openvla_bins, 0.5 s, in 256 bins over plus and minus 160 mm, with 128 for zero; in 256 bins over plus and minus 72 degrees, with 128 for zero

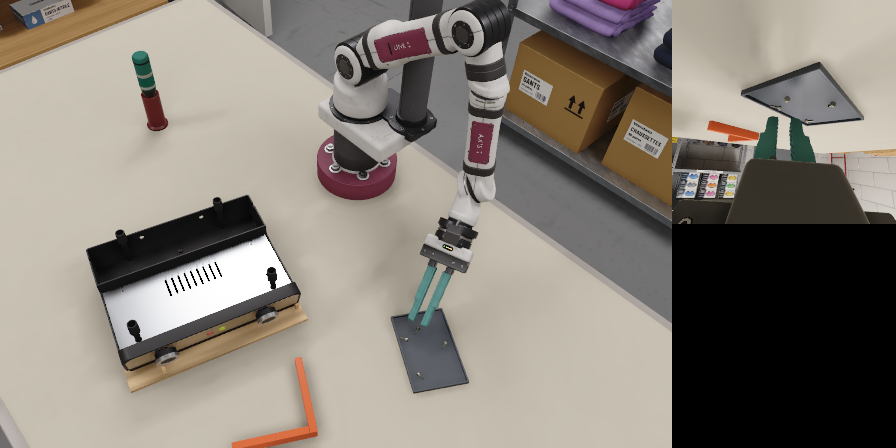R 145 159 1088, -39 92 6, 87 38 -31, 12. Camera 970, 1 -65 -76

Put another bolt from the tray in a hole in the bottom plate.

129 134 137 120 125 130 39
